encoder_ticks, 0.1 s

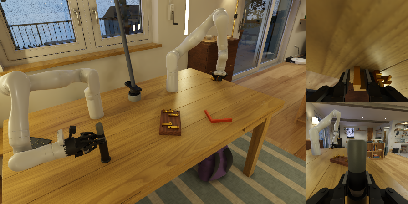R joints -60 75 -21 78 -42 97 147, 476 -444 138, 17 99 1, 99 -17 1, 31. L joints -30 48 37 120 12 10 95, 180 771 30, -31 39 -87, -78 -62 0, 30. Camera 1186 -616 687, -73 49 -48, 57 82 -3
1360,2906,1812,2932,1571,3152,3721,31,1703,2592,2473,3411,2181,2157,3133,30

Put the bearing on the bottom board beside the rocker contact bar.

1360,2906,1812,2932,1571,3151,3721,21,1702,2593,2473,3411,2181,2156,3133,6
